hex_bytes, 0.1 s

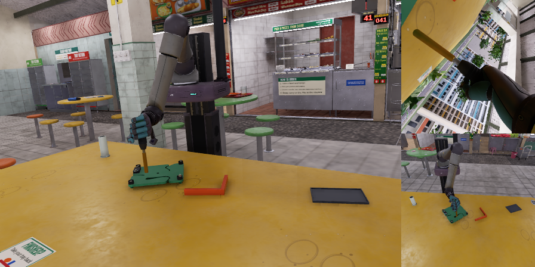R -277 220 1031, -72 7 -69, 69 4 -72, 0, tips 35 64 102, 20 39 66, 6 39 66, -10 35 61, -23 35 55. Base. Camera 421, -2 22 98, 100 8 0

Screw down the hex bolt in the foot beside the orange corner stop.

7FF8057A98D8807827FFF800800800800800800800800800800800800800800800800800800
